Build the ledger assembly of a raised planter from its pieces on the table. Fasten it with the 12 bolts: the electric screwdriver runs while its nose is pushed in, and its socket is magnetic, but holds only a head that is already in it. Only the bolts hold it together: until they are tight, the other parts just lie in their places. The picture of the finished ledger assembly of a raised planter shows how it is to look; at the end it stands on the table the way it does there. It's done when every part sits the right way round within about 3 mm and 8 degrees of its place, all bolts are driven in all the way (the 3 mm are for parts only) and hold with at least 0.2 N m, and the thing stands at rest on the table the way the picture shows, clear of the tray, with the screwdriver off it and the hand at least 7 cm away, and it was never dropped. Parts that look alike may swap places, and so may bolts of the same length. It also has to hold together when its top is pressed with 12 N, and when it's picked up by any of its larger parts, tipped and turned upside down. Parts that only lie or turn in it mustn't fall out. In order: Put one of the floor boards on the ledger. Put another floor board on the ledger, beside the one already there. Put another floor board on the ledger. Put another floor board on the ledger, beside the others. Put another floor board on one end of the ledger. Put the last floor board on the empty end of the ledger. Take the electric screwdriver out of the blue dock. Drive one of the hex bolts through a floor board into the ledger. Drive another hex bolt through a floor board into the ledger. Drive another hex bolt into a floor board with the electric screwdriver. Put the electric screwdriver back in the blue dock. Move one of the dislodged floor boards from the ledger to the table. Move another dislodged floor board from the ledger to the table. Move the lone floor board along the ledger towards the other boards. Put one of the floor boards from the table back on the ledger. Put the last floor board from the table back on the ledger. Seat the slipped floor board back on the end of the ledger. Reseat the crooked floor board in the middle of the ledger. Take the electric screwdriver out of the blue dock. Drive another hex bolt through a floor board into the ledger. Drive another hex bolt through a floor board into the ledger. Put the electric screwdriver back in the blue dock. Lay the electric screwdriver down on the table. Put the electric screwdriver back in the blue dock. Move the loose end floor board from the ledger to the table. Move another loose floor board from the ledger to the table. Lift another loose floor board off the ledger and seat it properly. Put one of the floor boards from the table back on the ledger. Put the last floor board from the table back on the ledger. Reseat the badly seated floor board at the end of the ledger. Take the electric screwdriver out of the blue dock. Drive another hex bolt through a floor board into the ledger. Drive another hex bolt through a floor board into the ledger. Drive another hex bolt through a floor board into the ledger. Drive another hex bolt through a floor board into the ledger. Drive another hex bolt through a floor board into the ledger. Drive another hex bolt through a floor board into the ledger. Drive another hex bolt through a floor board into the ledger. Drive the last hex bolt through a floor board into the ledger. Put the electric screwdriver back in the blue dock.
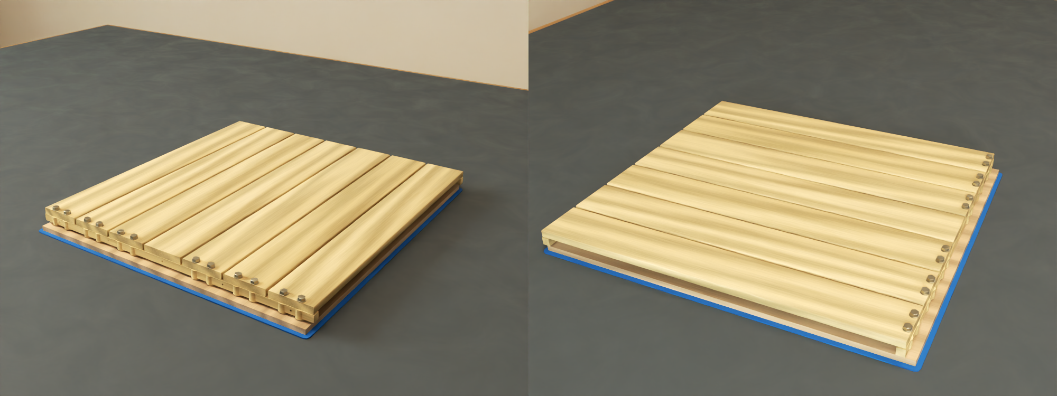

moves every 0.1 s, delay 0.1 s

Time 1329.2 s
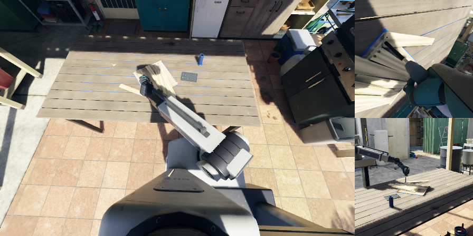C568 R449682406539538584412543521000t537566601i519531573m505528574r492526568l481528565e470642343

Rr500500497
hold
hold
Rl503501496
hold
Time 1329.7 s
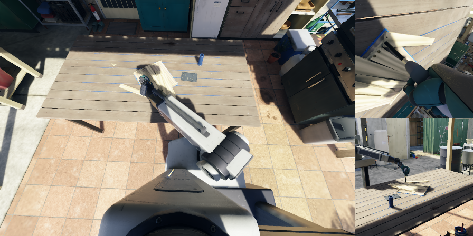C568 R449682406539538584412543521000t537566601i519531573m505528574r492526568l481528565e470641343

Rr499501497
hold
hold
hold
hold
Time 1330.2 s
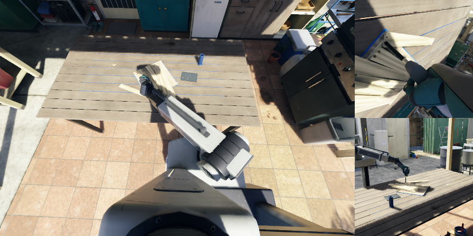C568 R449682406539538584412543521000t537566601i519531573m505528574r491526568l481528564e470641343

hold
hold
hold
Rr500500496
Ri500499482
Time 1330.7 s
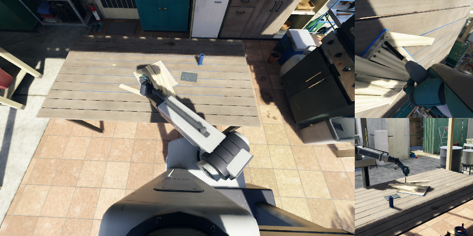C568 R449682406539538584412543521000t537566601i519531573m505528574r491526568l481528564e470641343

hold
hold
Rt498505497l503501496
hold
hold
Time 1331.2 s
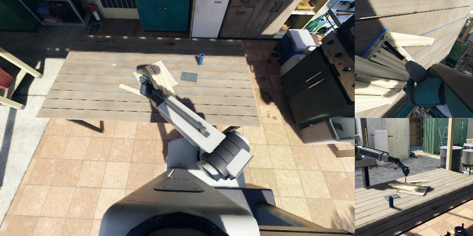C568 R449682406539538584412543521000t537566601i519531573m505528574r492526568l481529564e470641343

Rr500500497
Ri500498482
hold
hold
hold
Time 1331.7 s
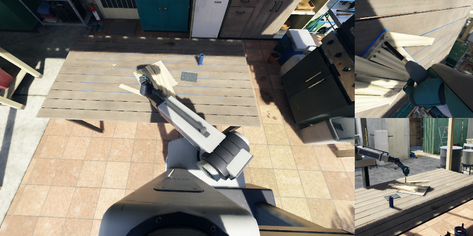C568 R449682406539538584412543521000t537566601i519531573m505528574r492526568l481529564e470641343

hold
hold
Rt497506497
hold
hold
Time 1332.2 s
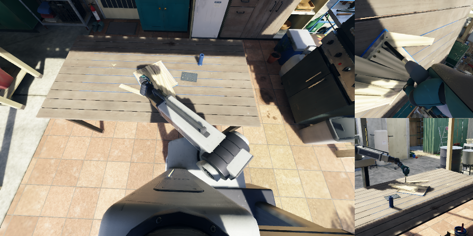C568 R449682406539538584412543521000t537565601i519531573m505528574r492526568l481529564e470641343

hold
R501499499499500500500
R501498498501500499500
R500497497501500499500i500499483
R500497497501499499500r500499497
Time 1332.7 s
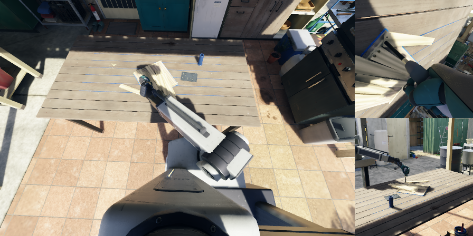C568 R449682405539535585413543523000t537565601i519531573m505528574r492526568l481529564e469642341

R500497497501499499500t496506497
R500498496501500499500
R500498497501500499500
hold
Rr500500496
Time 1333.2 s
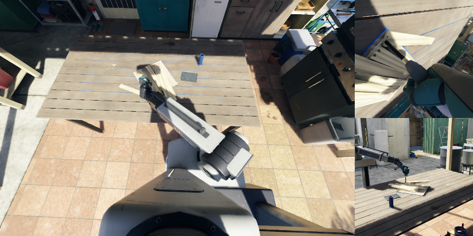C568 R448681404539532586413543524000t537565602i519531573m505528574r492526569l480529565e469643339

Rl504500496
hold
hold
hold
Rt497506497r500501496
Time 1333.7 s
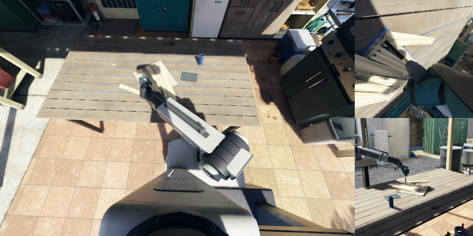C568 R448681404539532586413543524000t537565602i519531573m505528574r492526569l481529565e469643339

hold
Rl503500495
R500500498i499499483
R500501498
R500502498
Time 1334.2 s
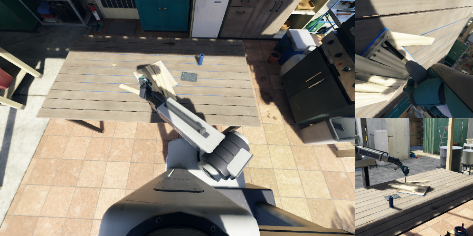C568 R448682404539532586413543524000t537565602i519531573m505528574r492526568l481528565e469643339

R500504498
R501504498
R501504499
Ri500498484r499500496
hold
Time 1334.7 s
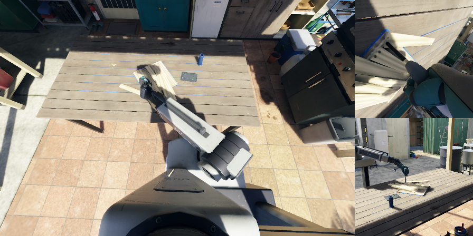C569 R448684400538533586412542523000t537565602i519531573m505528574r492526568l481528564e469646335

hold
Rl503501497
Ri501499483
R503503503t498508495
Rr500500498l503501497
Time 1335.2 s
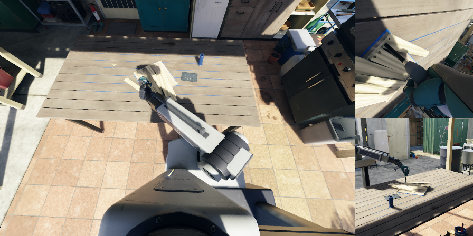C568 R448682405540532586414545523000t536564603i519531573m505528574r491526568l480528564e469643340

hold
hold
R500503501500501499500t497508495
Rr500500499l503501498
hold
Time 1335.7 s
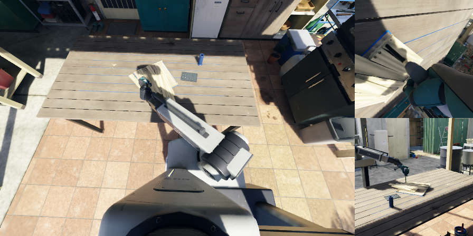C568 R447682404539530587413544523000t537564602i519531573m505528574r491526568l480529563e468644339

R504503503t497509495i501499484r501500500
Rl504500498
hold
hold
hold
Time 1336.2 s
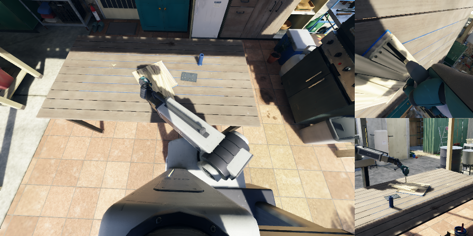C569 R448684400538533586412542523000t538565602i520531574m505528574r492526569l481528564e469646335

Rt497509494i500499484
Rr499501498
hold
Rl503501498
hold
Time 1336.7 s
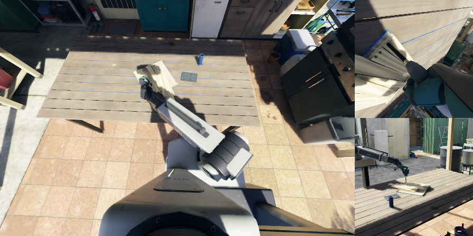C569 R448684400539533586412542523000t538565601i519531574m505528574r492526568l481528564e469646335

Rl503502498
R500501500i499499484
R500499501
R499498501r500500498
R499498500l503501498
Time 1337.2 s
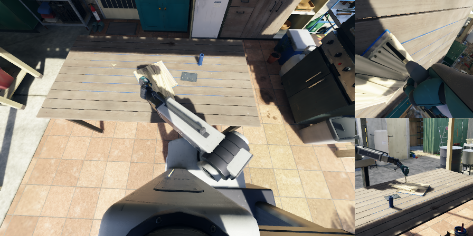C569 R448684400539533586412542524000t538565601i519531574m505528574r492527569l481529564e469645335

R500498500r500500499
Rt497508496
Rr500499499
hold
hold
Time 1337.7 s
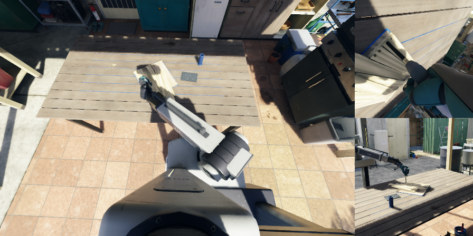C568 R448681404538531587412542523000t538565602i519531574m505528574r492526569l481529565e469643339

hold
Rr500500499l503500497
hold
Rt496508495
Rl504501497
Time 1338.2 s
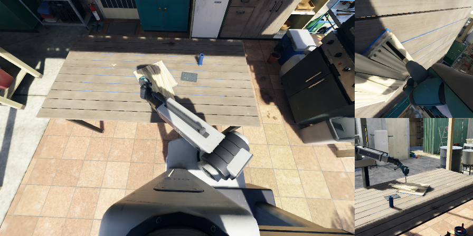C568 R448682404538531587412542523000t538565602i519531574m505528574r492526569l481529565e469643339

hold
hold
Rl503500497
hold
hold
